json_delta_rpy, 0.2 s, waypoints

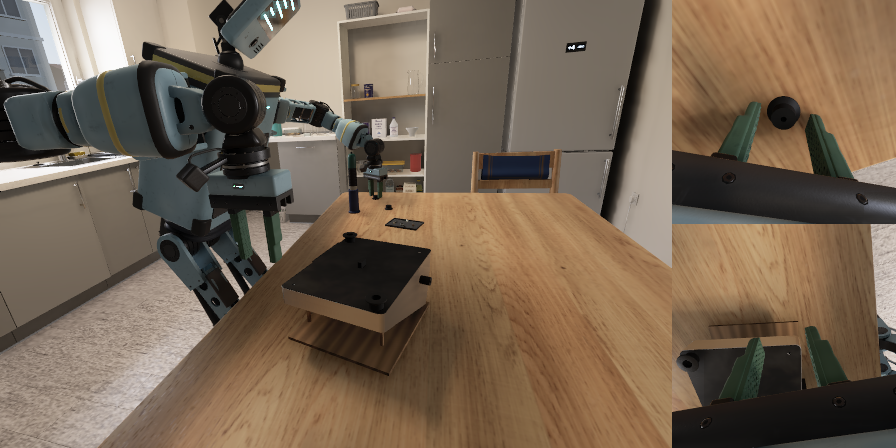R 404 -518 217, 0 1 -100, -100 10 0, 42. L 405 528 22, 0 0 -100, -77 64 0, 46. Base. Camera 652 -931 419, -27 90 -34, 96 27 -7

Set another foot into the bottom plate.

{"right": {"position": {"x": 0.2, "y": 0.5, "z": -0.1}, "rotation": {"roll": -0.1, "pitch": 0.1, "yaw": 0.7}}, "left": {"rotation": {"roll": 0.0, "pitch": -0.1, "yaw": 0.2}, "grip": 0.15}, "base": {"forward": 0.1, "left": 0.5, "turn_left": 0.0}}
